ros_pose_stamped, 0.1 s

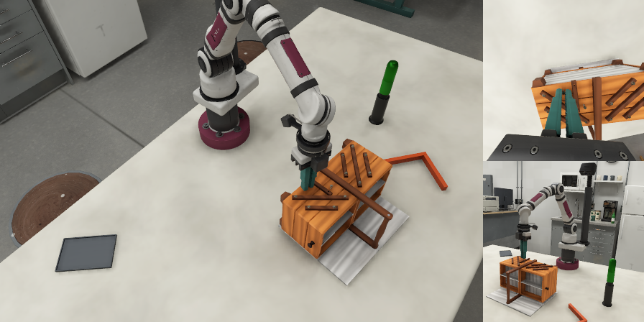R 397 -125 172, 1 0 -100, 36 93 0, 6. Camera 645 -603 921, -44 45 -78, 77 64 -6
pose: {position: {x: 0.3974, y: -0.1245, z: 0.1719}, orientation: {x: 0.183, y: 0.983, z: 0.001, w: 0.005}}
gripper: {position: 0.0061}

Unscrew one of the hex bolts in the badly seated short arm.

pose: {position: {x: 0.3975, y: -0.1254, z: 0.1729}, orientation: {x: 0.001, y: 1.000, z: 0.002, w: 0.005}}
gripper: {position: 0.0050}
